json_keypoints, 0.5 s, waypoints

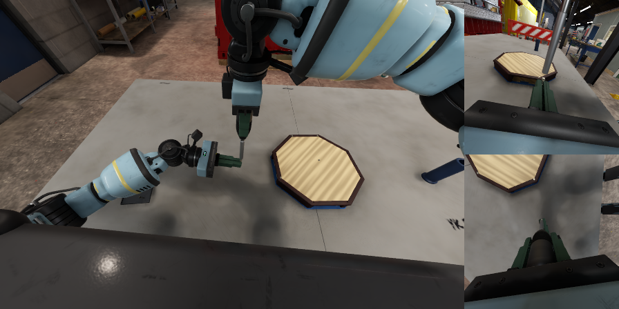R 461 2 282, 1 -1 -100, -100 0 -1, 36. L 461 11 115, 1 -99 -14, -100 -1 1, 2. Base. Head 5 54. Camera 189 6 536, 58 5 -81, 9 -100 0
{"right": {"points": [460.5, 2.4, 402.1, 489.5, 1.8, 282.3, 433.1, 1.6, 282.0]}, "left": {"points": [460.0, 130.1, 132.5, 450.3, 11.3, 115.4, 472.2, 11.5, 115.3]}, "base": [0.0, 0.0, 0.000], "head": [0.086, 0.944]}

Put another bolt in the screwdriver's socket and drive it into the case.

{"right": {"points": [459.1, 2.4, 392.2, 469.8, 1.8, 272.3, 449.8, 1.7, 272.1]}, "left": {"points": [459.9, 130.1, 132.5, 451.1, 11.3, 115.5, 471.2, 11.5, 115.4]}, "base": [0.0, -0.2, 0.000]}
